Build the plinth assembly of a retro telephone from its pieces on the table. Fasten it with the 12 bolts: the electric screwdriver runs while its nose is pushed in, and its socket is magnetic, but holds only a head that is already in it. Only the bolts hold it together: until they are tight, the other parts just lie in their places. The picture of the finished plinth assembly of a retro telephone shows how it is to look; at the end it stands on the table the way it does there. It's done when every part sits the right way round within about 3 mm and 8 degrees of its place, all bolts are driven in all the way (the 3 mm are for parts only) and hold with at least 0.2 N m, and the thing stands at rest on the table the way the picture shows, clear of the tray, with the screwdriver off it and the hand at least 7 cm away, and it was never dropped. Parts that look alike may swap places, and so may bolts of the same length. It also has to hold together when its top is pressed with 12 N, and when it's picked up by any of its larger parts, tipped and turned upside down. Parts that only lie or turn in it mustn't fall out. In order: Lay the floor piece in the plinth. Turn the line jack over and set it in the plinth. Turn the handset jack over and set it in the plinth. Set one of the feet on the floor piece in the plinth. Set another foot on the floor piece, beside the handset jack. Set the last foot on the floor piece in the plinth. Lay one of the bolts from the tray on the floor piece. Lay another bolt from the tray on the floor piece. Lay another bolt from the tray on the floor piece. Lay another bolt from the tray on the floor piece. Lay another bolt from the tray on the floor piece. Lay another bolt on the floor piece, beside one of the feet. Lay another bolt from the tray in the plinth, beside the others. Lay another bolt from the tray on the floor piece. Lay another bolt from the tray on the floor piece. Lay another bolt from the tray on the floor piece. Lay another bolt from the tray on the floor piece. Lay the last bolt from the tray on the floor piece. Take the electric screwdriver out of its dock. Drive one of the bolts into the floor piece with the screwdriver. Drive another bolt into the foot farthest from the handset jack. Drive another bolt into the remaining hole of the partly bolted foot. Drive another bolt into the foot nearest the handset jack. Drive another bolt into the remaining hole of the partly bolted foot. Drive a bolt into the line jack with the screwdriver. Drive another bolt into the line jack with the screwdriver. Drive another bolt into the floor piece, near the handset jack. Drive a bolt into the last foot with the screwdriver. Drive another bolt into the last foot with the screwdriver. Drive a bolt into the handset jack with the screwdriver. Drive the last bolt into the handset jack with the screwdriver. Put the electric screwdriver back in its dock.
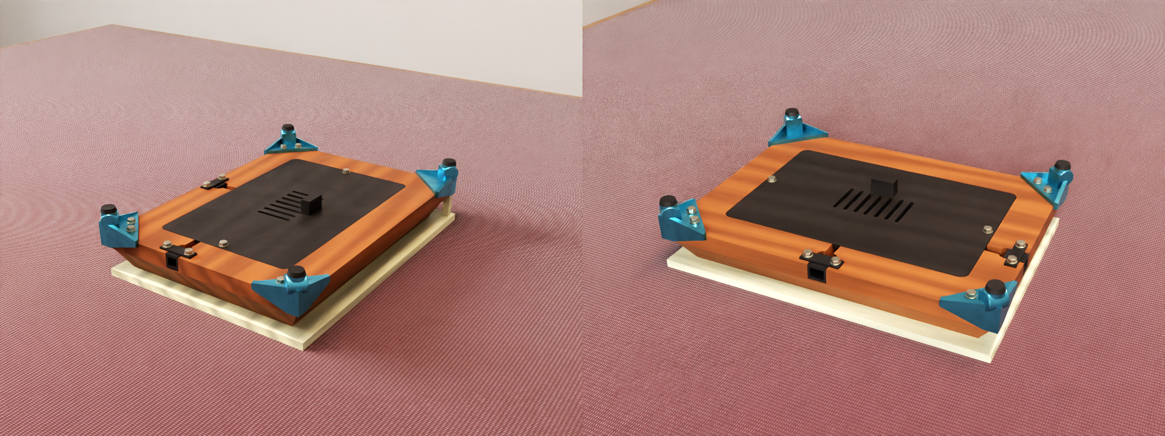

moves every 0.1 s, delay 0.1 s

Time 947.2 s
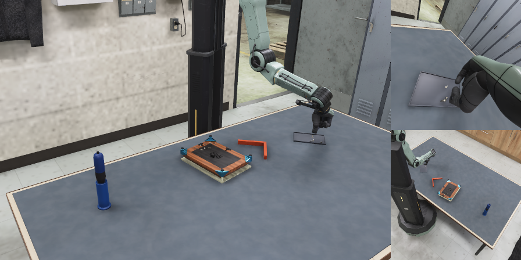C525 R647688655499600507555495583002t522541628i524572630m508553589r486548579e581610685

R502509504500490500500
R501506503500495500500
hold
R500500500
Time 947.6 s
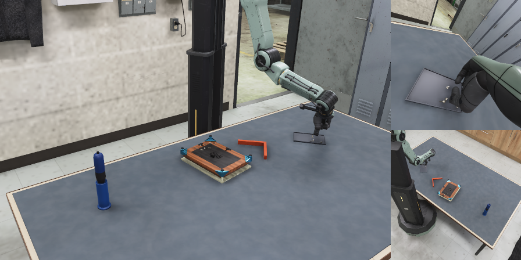C525 R648691657497600507544495590002t522541628i524572630m508553589r486548579e586608682

R500500500500500500500
hold
hold
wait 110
R500497499500504500500
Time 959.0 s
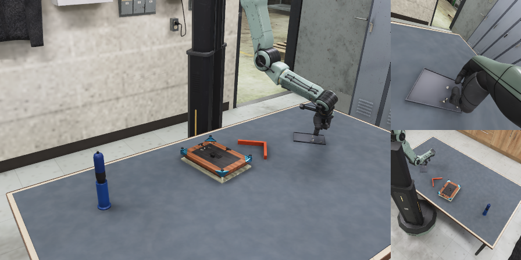C525 R648691657497600507544495590002t522541628i524572630m508553589r486548579e586608682

R499493499500508500500
R498493500500512500500
R498495500500516500500
R498497499500518500500
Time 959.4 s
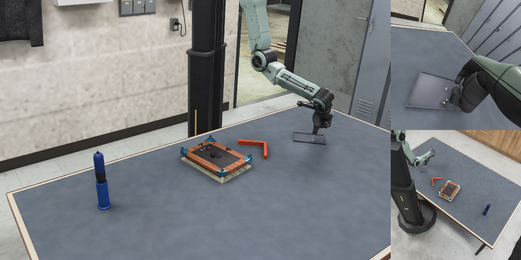C525 R648689657498600507556495582002t522541628i524572630m508553589r486548579e582609685

R498498499500518500500
R498498499500518500500
R498498499500518500500
R498499499499519500500
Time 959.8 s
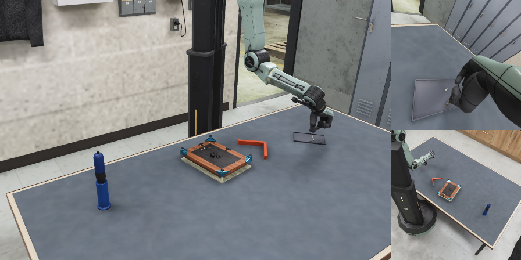C525 R647687656500600508577495563002t522541628i524572630m508553589r486548579e575612691

R499500500499519500500
R498500500500518499500
R498499499500518499500
R498500499499518500500
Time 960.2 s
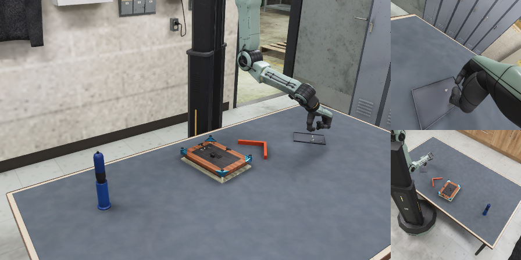C525 R647687656502600507592495539002t522541628i524572630m508553589r486548579e568613699

R498501500499518500500
R498501500500518500500
R498501500500518500500
R499502500499518500500
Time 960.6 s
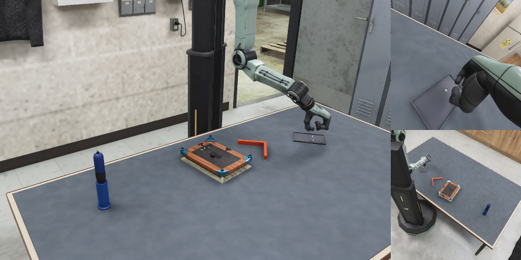C525 R646687656504600507599495512002t522541628i524572630m508553589r486548579e562614706

R498503500499518500500
R498503499500517499500
R498504499500517499500
R498506500499515500500
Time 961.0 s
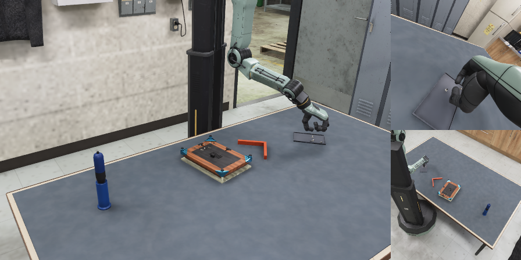C525 R646689656506600505599495485002t522541628i524572630m508553589r486548579e557613712

R499506500499511500500
R500504500
R499502500500502500500
hold
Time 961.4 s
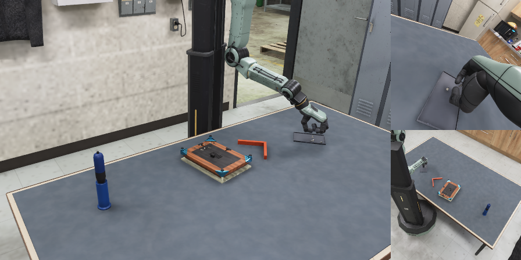C525 R646691655507600504596495472002t522541628i524572630m508553589r486548579e554613715

R500500500
hold
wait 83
R500497500500502500500
R501491500500505500500
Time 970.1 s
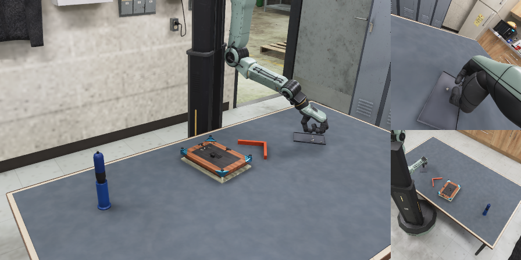C525 R645691655507600504595495471002t522541628i524572630m508553589r486548579e554613715

R504488499500510500500
R508489497500515500500
R514490494500517500500
R521492490499518500500
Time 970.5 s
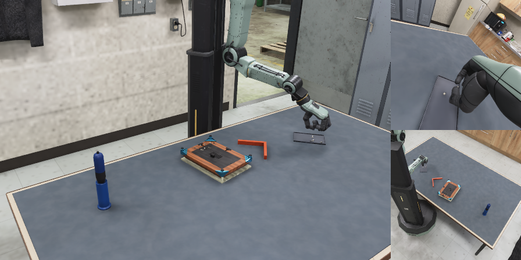C525 R648686654507600503589495454002t522541628i524572630m508553589r486548579e551613716

R527494486499518500500
R530496484500518500500
R532497483500518500500
R532497484500518500500
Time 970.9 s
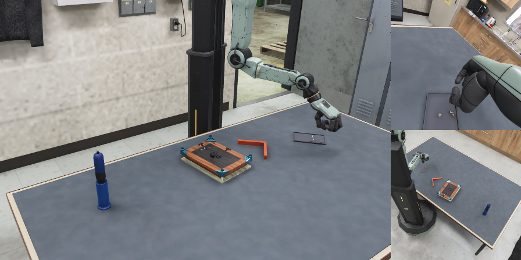C525 R660684648507600501573495432002t522541628i524572630m508553589r486548579e557613710

R530496485500518500500
R527497486499519500500
R523498489499519500500
R518498492500518500500
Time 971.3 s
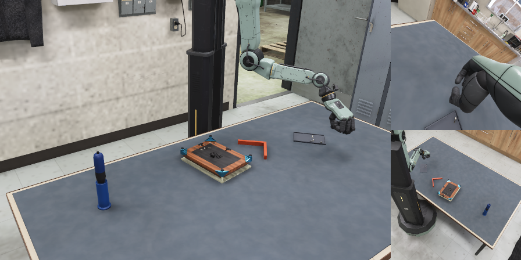C525 R673683641507600499551495414002t522541628i524572630m508553589r486548579e571613702

R511499496500518500500
R503500500499518500500
R496500503500518500500
R489501507500518500500
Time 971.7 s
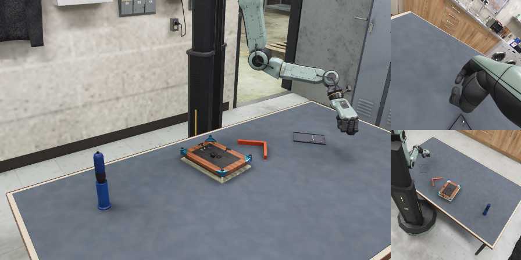C525 R677682639507600496525495403002t522541628i524572630m508553589r486548579e580612699

R483502511500518500500
R477502515500518500500
R472501517500518501500
R469502518500518501500
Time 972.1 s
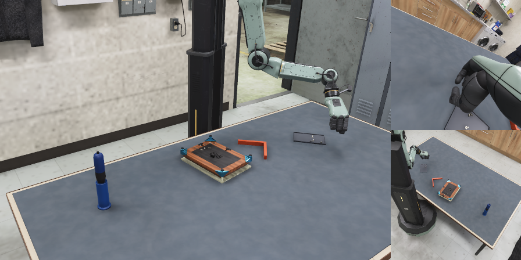C525 R668683644506600495497495400002t522541628i524572630m508553589r486548579e579612701

R468503519500518501500
R468504520501518501500
R469505519501518501500
R471506518501518500500
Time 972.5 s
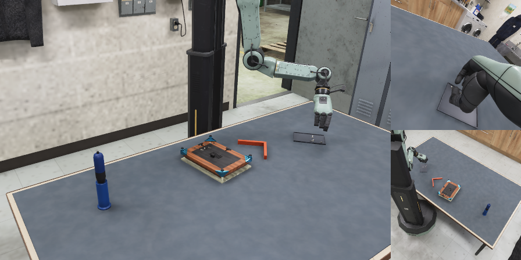C525 R654684652504600493470494405002t522541628i524572630m508553589r486548579e573613704

R476507516501518500500
R481508513501518501500
R488510509501515501500
R495514505501511501500
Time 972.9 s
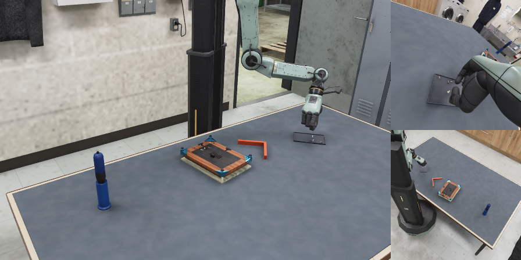C525 R644687658503600491445495416002t522541628i524572630m508553589r486548579e571613705

R498513502501507501500
R500506500
hold
hold
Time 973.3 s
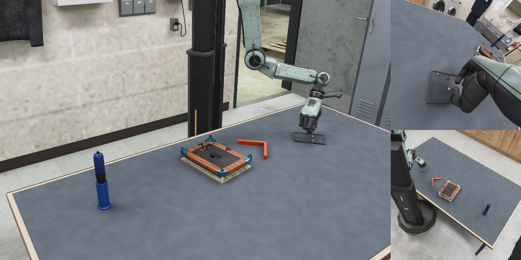C525 R644691659502600492438495421002t522541628i524572630m508553589r486548579e575613704

hold
hold
hold
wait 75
R500501500500501500500
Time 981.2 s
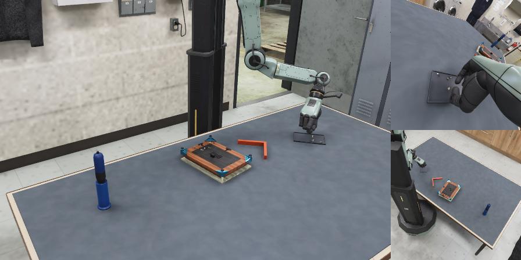C525 R644691659502600492438495421002t522541628i524572630m508553589r486548579e575613704

R502505498500504500500
R505509496500507500500
R506511495500509500500
R506512495500509500500
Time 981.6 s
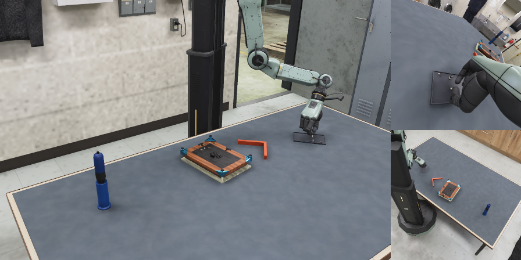C525 R645694658501600492433495426002t522541628i524572630m508553589r486548579e579612703

R504510496500506500500
R501508498
R499506500
R500504500
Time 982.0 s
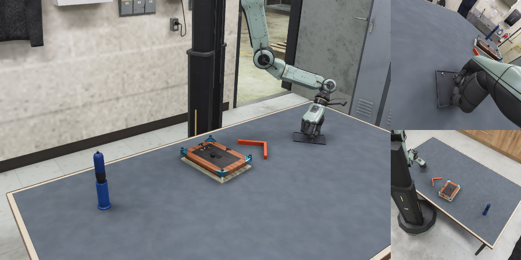C525 R646698656500600492427495431002t522541628i524572630m508553589r486548579e585611702

hold
R500501500
Rt500500501
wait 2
Rt500503501i500497501
Rt500504500i500496500
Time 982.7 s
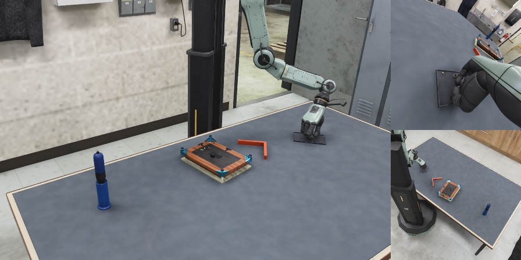C525 R646699657501600492428495431001t522542628i524571630m508553589r486548579e586611702

R500498500t500504500i500495500
Rt500504500i500495500
R500502500i500495500
Rt500503500i500496500
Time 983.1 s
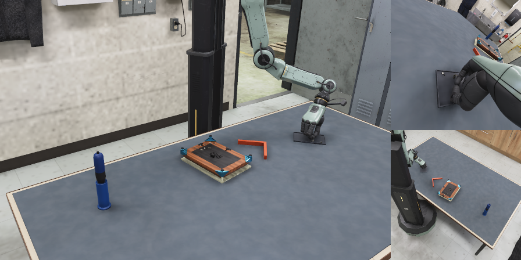C525 R646698657501600492428495431000t522546629i525566631m508553589r486548579e585611702

Rt500499500i500499500
R500499500t501502499i501498499m500500498r500500498
Rm500500496r500500496
R500502500i500498499
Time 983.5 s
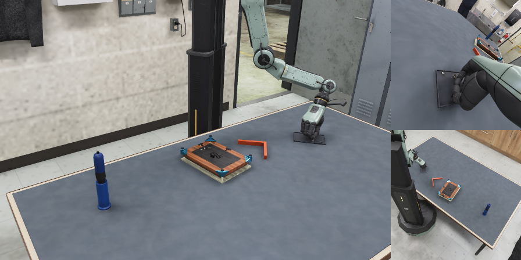C525 R646698657501600492428495431000t522548628i525564631m508553588r486548578e586611702

Rt500502499i500498499m500500496r500500497
R500498500m500500497r500501497
hold
R500502500m500500499
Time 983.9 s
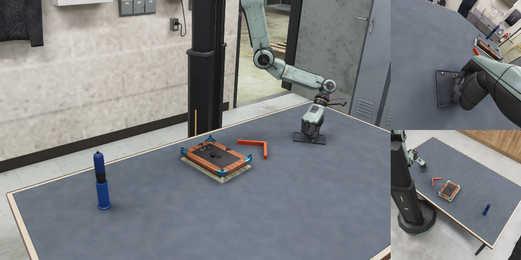C525 R646698657501600492428495431000t522548628i525563630m508553583r486549574e586611702

R500501500m500500499
R500497500
R500495500
R500494500
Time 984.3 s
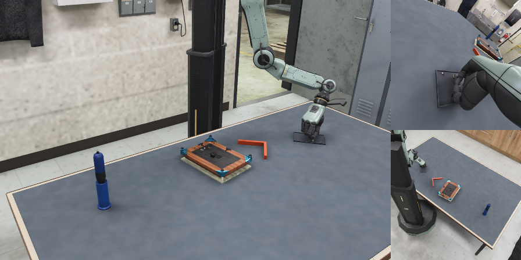C525 R646698657501600492428495431000t522548628i525563630m508553582r486549573e585611702

R500495500
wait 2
R500500500
hold
R500499500
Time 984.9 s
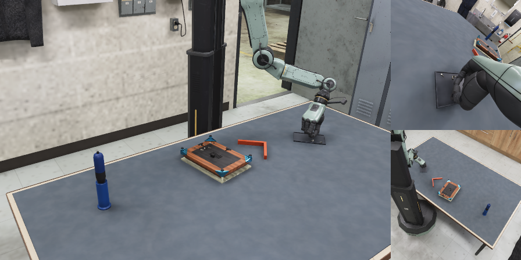C525 R646696657501600492428495431000t522548628i525563630m508553582r486549573e585611702

R498494503
R496489505
R494488506
R494490505
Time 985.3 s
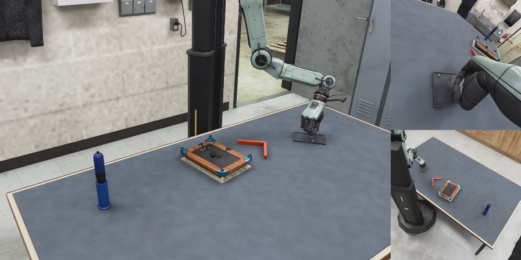C525 R645693658501600492428495431000t522548628i525563630m508553582r486549573e582611702

R496494503
hold
hold
hold
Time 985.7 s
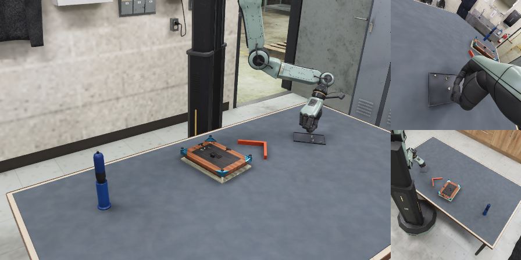C525 R643691659501600492428495431000t522548628i525563630m508553582r486549573e580612703

hold
hold
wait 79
R499499499501500500500
R493494496504499501500
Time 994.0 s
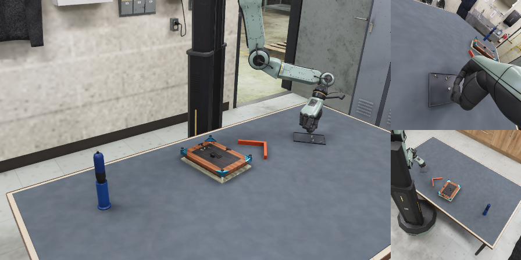C525 R643691659501600492428495431000t522548628i525563630m508553582r486549573e580612703

R485488493507498501500m500500501
R476487489511497500500t500501500r500500501
R468489485515496500500
R464490482516495499500m500500501
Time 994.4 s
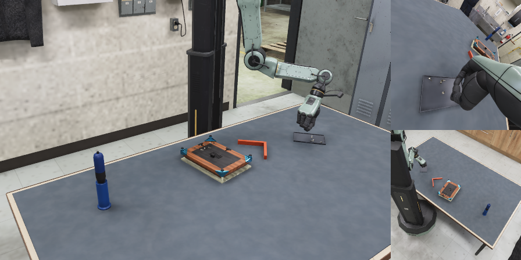C525 R637687656500600503430502429000t522548628i525563630m508553583r486549573e573613703

R463492481515494498500r500500501
R463494482513493496500
R464495483511493495500m500500501
R465495483509494495500
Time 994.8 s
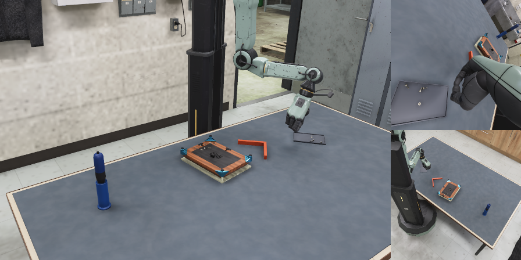C525 R621683649503596527437522426000t522548629i525563631m508553583r486549574e562614706

R467496484508494494500
R467497485507494494500
R467497485505493493500
R467497486503493493500
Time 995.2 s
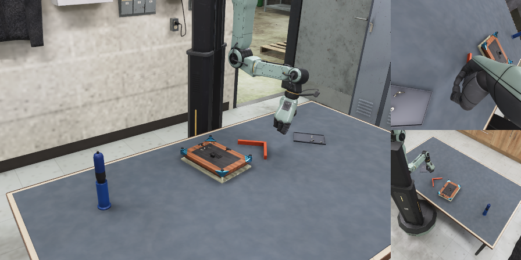C525 R606681643509591540447539424000t522548629i525563631m508553584r486549575e558613711

R467497486502494493500
R467498486501494493500
R466498486499494493500
R466498487498494493500
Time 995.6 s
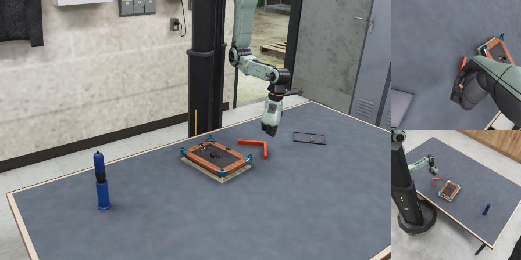C525 R592680637516588546460548422000t522548629i525563631m508553584r486549575e558613716

R465498486497494493500
R465498486496494493500
R464498486494493494500
R462497485491493495500
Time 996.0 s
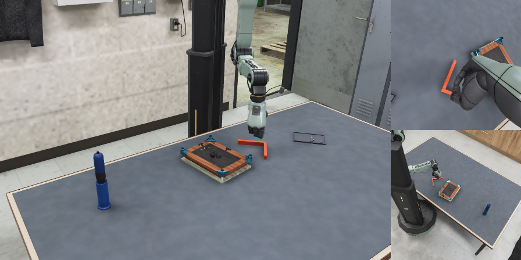C525 R577678631522587544474549417000t522548629i525563631m508553584r486549575e562613718

R459497485489494496500
R457498484488494497500
R457500484486495499500
R457501483485496501500
